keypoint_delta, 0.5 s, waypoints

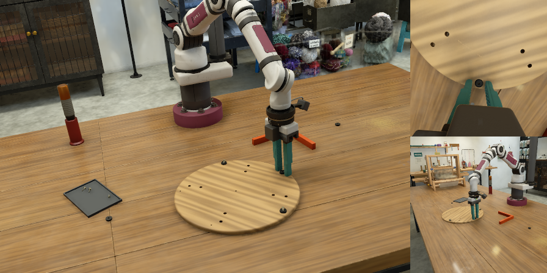R 140 609 995, 1 100 0, -54 0 84, 24. Camera 634, -5 45 89, 99 10 0

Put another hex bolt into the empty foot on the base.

R480478496499502498497500508
